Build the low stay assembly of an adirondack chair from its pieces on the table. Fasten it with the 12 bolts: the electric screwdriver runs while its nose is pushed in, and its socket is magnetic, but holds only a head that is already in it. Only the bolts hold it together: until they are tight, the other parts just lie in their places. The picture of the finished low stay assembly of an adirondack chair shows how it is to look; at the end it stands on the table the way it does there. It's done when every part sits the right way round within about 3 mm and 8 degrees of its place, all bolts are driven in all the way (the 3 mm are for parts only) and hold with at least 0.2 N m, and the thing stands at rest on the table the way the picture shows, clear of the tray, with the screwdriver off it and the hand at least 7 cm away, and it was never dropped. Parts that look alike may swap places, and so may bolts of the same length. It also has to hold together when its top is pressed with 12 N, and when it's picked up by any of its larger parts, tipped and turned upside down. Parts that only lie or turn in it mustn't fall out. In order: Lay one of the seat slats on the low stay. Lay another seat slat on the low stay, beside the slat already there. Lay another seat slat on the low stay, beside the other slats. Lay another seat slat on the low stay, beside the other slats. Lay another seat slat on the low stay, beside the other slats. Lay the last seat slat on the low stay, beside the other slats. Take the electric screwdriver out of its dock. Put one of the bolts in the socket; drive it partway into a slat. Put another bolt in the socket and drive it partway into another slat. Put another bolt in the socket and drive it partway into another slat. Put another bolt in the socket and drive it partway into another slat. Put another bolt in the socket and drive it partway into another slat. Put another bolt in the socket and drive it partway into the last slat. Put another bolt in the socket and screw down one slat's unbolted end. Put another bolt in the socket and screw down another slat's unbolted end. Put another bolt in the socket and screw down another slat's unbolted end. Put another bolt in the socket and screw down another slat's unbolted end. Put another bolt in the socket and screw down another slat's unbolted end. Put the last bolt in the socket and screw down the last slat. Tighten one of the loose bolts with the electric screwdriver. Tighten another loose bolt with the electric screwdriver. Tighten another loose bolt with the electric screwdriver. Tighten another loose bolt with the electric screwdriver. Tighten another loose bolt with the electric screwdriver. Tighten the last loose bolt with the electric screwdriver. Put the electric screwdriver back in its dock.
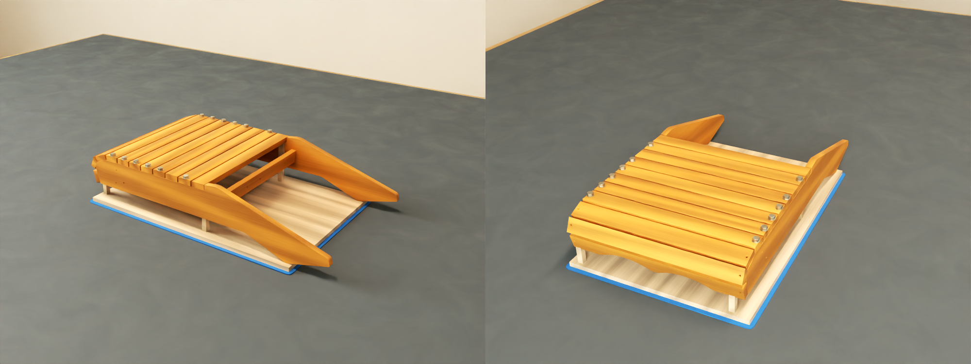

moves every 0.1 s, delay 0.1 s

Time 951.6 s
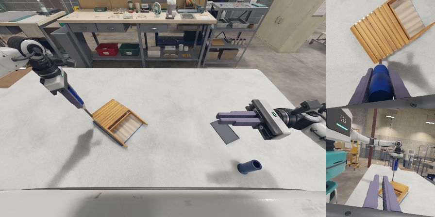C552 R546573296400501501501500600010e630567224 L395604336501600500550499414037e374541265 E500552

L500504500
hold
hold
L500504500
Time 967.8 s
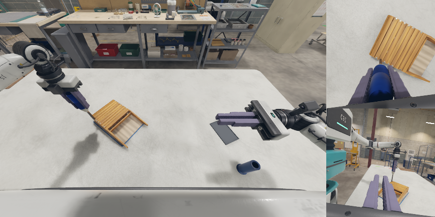C552 R546575296400501501501500600010e630568224 L399606334501600501600499501037e374549263 E500552

hold
L500504499
hold
hold
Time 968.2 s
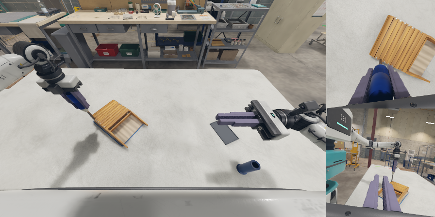C552 R546575296400501501501500600010e630568224 L399606334501600501600499501037e374549263 E500552

L500504500
Le503508501
hold
hold
hold
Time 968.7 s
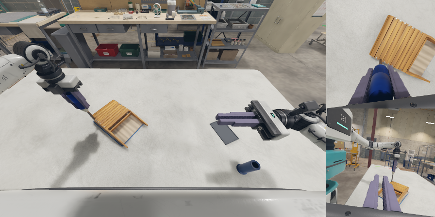C552 R546575296400501501501500600010e630568224 L399606334501600500600499501037e375551263 E500552

hold
hold
hold
hold
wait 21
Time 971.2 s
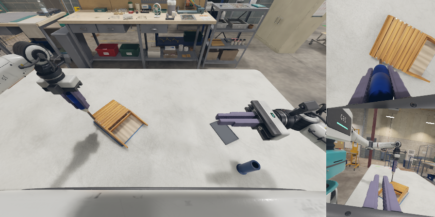C552 R546575296400501501501500600010e630568224 L399606334501600501600499501037e375551263 E500552

hold
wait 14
L500501499
L500494499
L501478499
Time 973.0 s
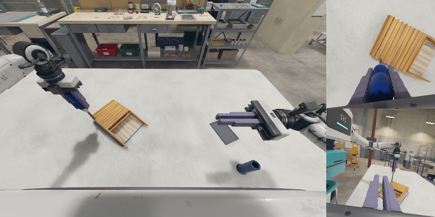C552 R546575296400501501501500600010e630568224 L399606334501600501600499501037e375550263 E500552

L503463497
L508463491
L510478488e497490498
L506501491e496493495
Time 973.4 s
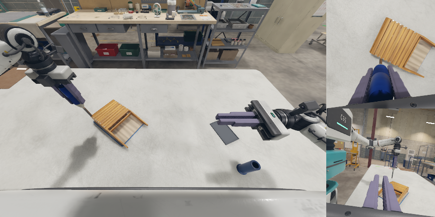C552 R546575296400501501501500600010e630568224 L401594332501600501600499500037e374547264 E500552

L503517495
L502519498
L501513499
L500507499
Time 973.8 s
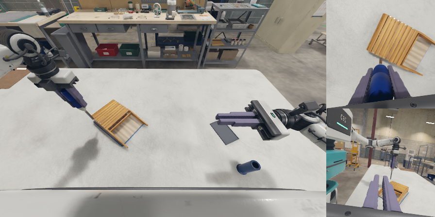C552 R546575296400501501501500600010e630568224 L403598329501600500600499500037e373546261 E500552

L500503500
hold
hold
hold
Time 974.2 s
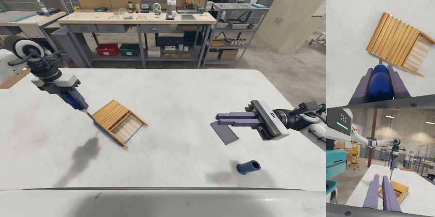C552 R546575296400501501501500600010e630568224 L403601329501600500600499500037e373547261 E500552

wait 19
L500501503
L500503506
L501504506
L501504504
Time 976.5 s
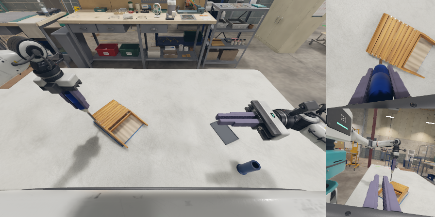C552 R546575296400501501501500600010e630568224 L403602331501600500600499501037e373548262 E500552

L500503502
L499503500
L500502500
hold
